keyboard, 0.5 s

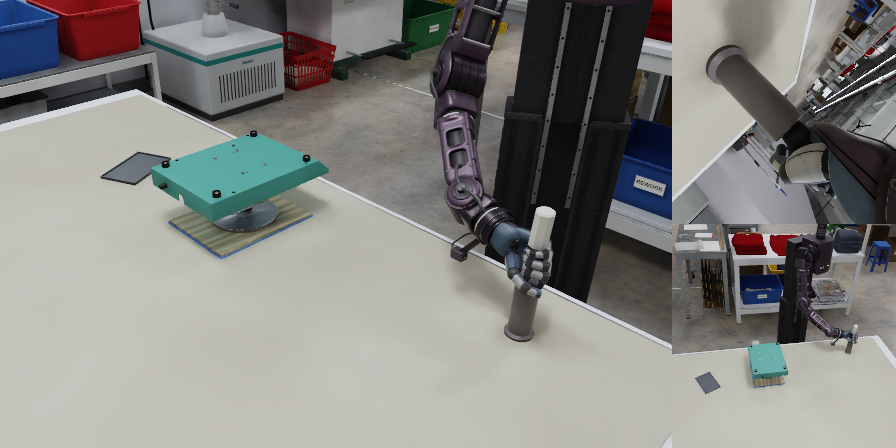R 292 578 784, -13 8 -99, 98 18 -11, 0, tips 29 54 86, 17 32 56, 4 30 57, -8 27 53, -18 26 51. Base. Camera 705, 0 51 86, 100 -1 0

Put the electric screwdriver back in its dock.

> z53 thumb -13 -59 20 index 2 40 59 middle 0 33 53 ring -1 23 54 little -3 10 45
